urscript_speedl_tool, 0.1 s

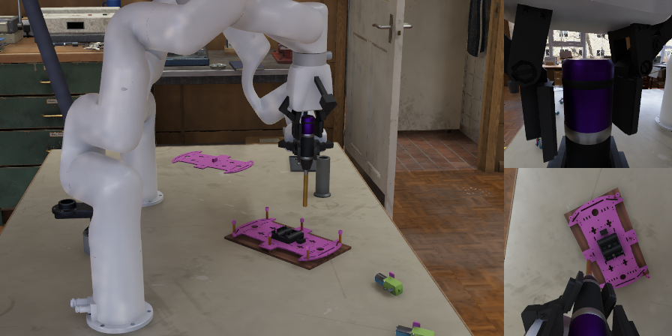R 127 438 1681, 0 100 2, -92 1 -38, 45. L 126 494 1685, -2 2 -100, -100 -1 2, 31. Camera 709, 0 30 95, 100 0 0

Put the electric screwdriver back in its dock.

speedl(in_tool([-0.001, -0.002, -0.048, 0.00, 0.00, 0.00]), a=5) # right
rq_move(125) # right
speedl(in_tool([0.000, 0.000, 0.000, 0.00, 0.00, 0.00]), a=5) # left
rq_move(200) # left
